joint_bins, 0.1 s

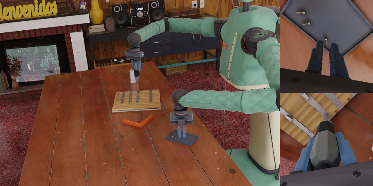R joints 85 63 -85 117 87 -91 9, 680 -326 953, 1 0 -100, 70 -71 0, 34. L joints 70 73 -88 125 -104 80 -55, 585 377 805, 0 0 -100, -95 31 0, 13. Torso joints 629. Camera 1000 1741 1659, -14 -91 -39, -98 19 -8

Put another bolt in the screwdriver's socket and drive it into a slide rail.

128 128 128 128 128 128 128 0 128 128 128 128 128 128 128 30 128
